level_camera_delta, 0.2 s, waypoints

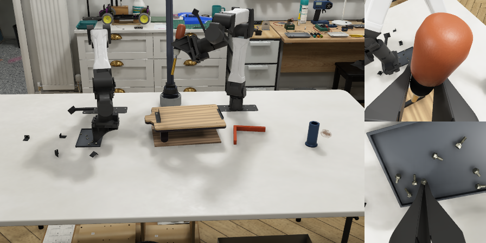R -339 820 1502, -3 100 0, -1 0 100, 2. L -23 479 1649, -90 39 18, 34 41 85, 29. Camera 835, 0 44 90, 100 0 0

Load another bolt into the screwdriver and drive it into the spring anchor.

R503491499496504498498 L500500500500500500490
